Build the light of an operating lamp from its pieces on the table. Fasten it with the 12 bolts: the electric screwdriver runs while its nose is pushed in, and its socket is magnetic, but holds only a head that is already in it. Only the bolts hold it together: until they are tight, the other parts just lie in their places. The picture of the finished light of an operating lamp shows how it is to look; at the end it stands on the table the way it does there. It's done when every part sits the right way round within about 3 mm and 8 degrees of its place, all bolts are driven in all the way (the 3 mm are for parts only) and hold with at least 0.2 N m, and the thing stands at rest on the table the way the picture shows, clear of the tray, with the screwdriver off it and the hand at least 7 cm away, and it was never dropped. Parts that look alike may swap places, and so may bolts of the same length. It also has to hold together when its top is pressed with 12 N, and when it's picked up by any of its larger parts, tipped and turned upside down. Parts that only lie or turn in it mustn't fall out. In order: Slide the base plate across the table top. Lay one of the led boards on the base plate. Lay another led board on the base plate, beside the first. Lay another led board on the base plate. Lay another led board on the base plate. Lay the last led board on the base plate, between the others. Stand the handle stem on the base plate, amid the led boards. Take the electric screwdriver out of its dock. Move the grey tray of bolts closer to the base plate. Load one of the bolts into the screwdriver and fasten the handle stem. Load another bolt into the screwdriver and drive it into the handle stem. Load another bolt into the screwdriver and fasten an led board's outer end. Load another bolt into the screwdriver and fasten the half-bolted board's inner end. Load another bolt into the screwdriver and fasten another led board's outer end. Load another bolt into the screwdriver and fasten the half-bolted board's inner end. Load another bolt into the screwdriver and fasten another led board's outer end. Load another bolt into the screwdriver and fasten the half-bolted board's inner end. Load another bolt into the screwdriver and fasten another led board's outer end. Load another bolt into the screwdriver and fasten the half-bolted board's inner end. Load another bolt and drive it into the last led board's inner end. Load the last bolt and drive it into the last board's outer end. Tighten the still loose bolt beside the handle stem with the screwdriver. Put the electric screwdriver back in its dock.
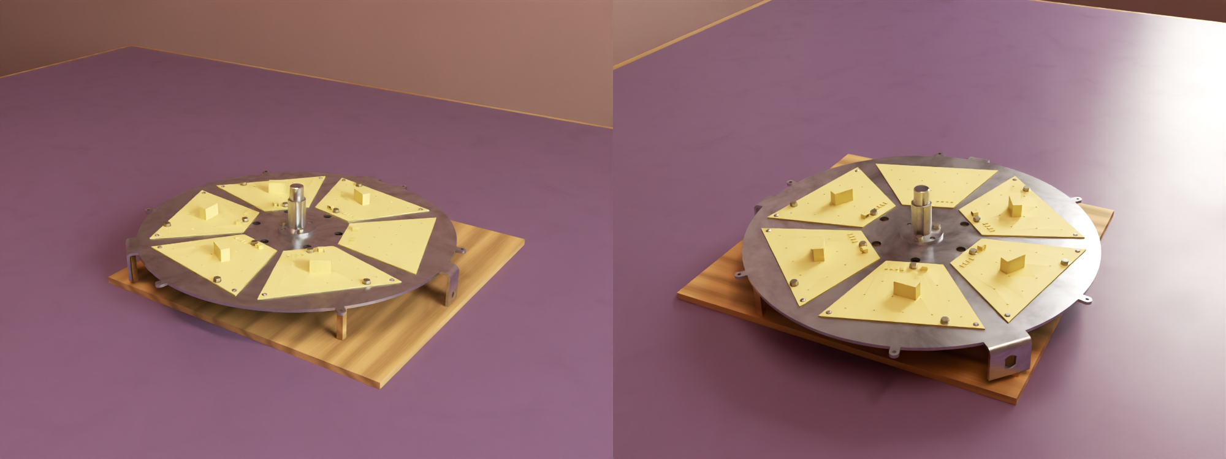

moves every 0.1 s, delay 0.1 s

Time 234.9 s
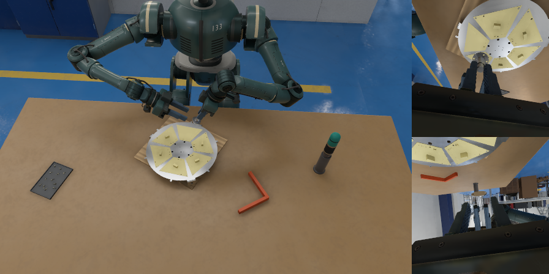C553 R478749465584553486507516599040e371720518 L491748460457590506478496403014e579733476

R473509509477481521500 L495500496487528499500
R473509508478478521500 L494500495484535499500
R474508507480477521500 L492500495484538500500
R473508508482476521500 L491500494484539500500
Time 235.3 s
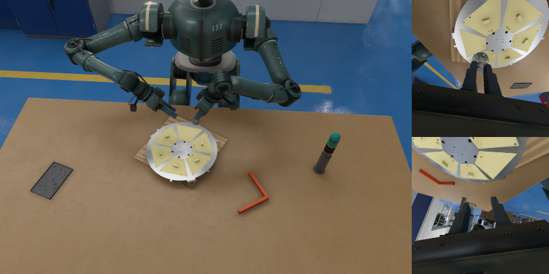C553 R466754468569572488470543585040e368716521 L489748459461592506438479424014e575730473

R473508509483474521500 L491499494484540499500
R473508509485472521500 L491499493484540499500
R473507509487471520500e500490499 L491501493485540499500
R473506509489471520500 L492501493485540500500
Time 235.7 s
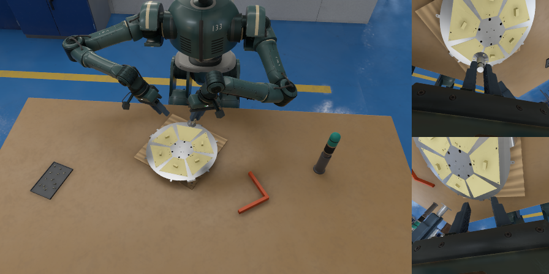C553 R454757472548588491428544553040e368713521 L485748457466594506408468478014e570726471

R472507509490470520500 L491500494486541500500
R472507510492469519500 L491500494486541499500
R471506510495468518500 L490500494487541498500
R473505509497469518500 L491500494487541499500
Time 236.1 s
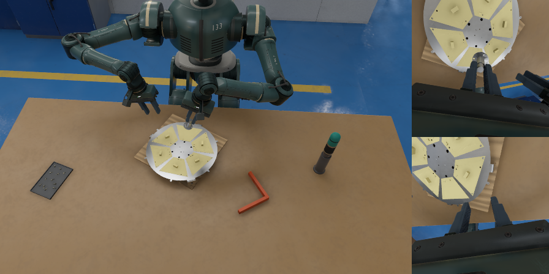C553 R441760476524597495403524509040e368711521 L482749455471596506413471540014e564723469

R475505508498472516500 L491501494488542499500
R480504507500478513500 L492500493488541499500
R486503505501485509500 L491500493489541499500
R493501503501491505500 L491500493489542498500
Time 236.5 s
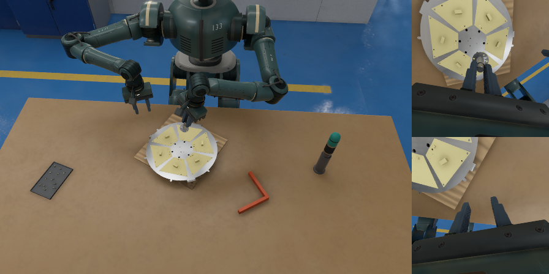C553 R431762479503600498404503472040e368710521 L479749452477597505453484587014e559719468

R498500501500496502500 L491500494490542498500
L491500494491542498500
R500500500 L492501494491542498500
L493503495491543498500
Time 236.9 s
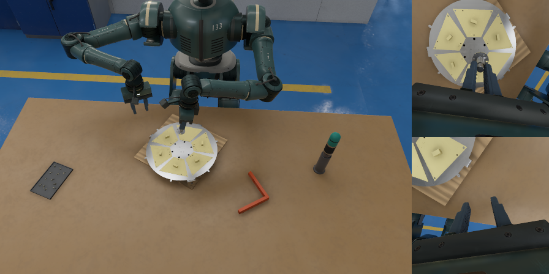C553 R430762479500600499406500467040e368710521 L476749448482598504512498599014e553715467

L495505496492542499500
L497507497493542498500
L499510498493542498500e494503500
Re500497500 L500511499494543498500
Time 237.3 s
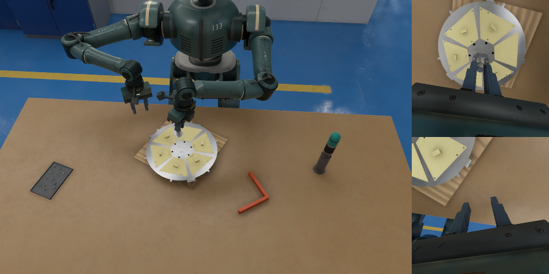C553 R430762479500600499406500467040e368710521 L474752446487599502568507573014e550715467

L501511500494543498500
L501511501494543498500
L500512501495543497500
L500511500496543497500
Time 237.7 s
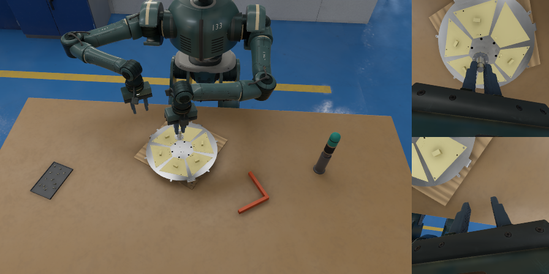C553 R430762479500600499406500467040e368709521 L474757445491600500598509517014e549715467

L501511499497542497500
L501512499497542497500
L500512500497543497500
L500512500498541497500
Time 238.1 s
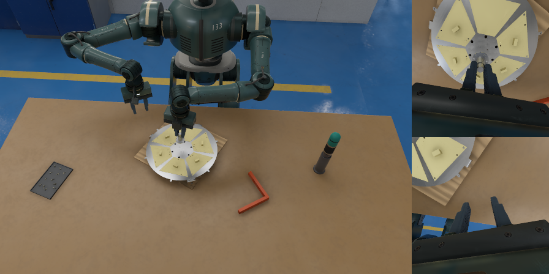C553 R430762479500600499406500467040e368709521 L473761444496600500590504456014e547715467

L500514500499536498500e496507501
L500517500499527498500
L501519500499518499500
L500517500499510499500
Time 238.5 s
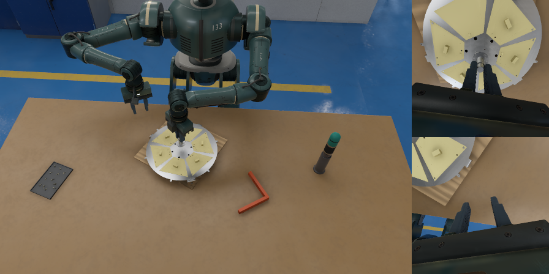C553 R430762479500600499406500467040e368710521 L473768445499600499560500420014e546718468

L500513501500504500500
L500508501500501500500
hold
hold
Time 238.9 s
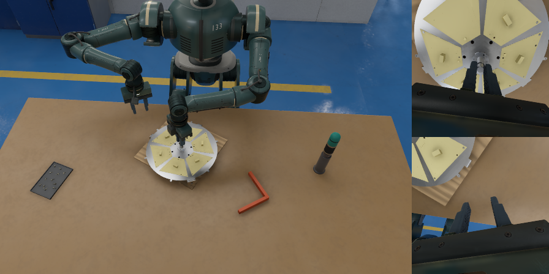C553 R430762479501600499406500467040e368710521 L473773445499600499555499416014e546719468

hold
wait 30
L500502499
L500506499501500499500
L500507499
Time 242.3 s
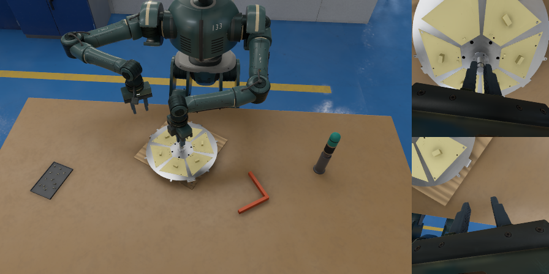C553 R430762479500600499406500467040e368710521 L473774445500600499555499416014e545720468

L501505499501500499500
L501503499
L500502499
hold
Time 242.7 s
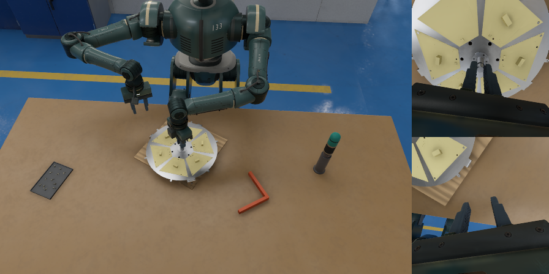C553 R430762479500600499406500467040e368710521 L473776444501600500555500416014e545720468

L500501500
hold
L500501501
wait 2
L500502500
hold
L500502501
hold
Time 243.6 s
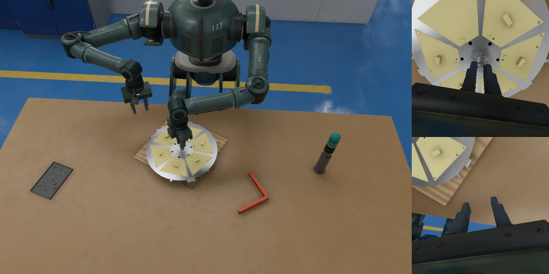C553 R430762479500600499406500467040e368710521 L473776444500600500555500416014e545720468

L499502501
L500503501
L500504500
L500503500
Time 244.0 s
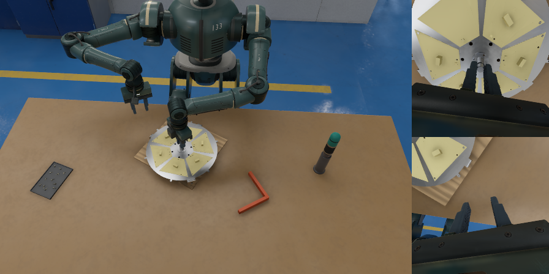C553 R430762479501600499406500467040e368710521 L473776444500600500555500416014e545721468

hold
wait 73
R496500497500501500500
R491501494499502500540
R483501489497504501540 L500502500
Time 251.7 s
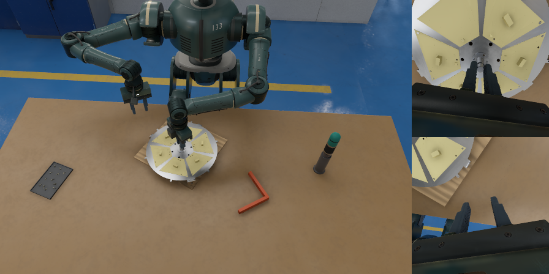C553 R428762478500600498405500468042e367710522 L473776444501600500555500416014e545721468

R475501483496507502540 L499501500
R468501477495509502540 L499500500
R462502472494511502540 L499500500500500500516
R458502470493512502540
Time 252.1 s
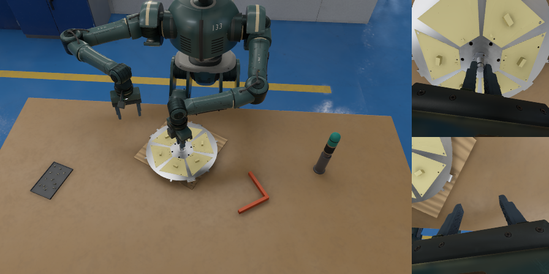C553 R415762469497600491402495480078e365710527 L473776444501600500555500416015e544721468

R457503470492512502532
R457503472492511502500
R458502472492511501500
R458501472492512501500
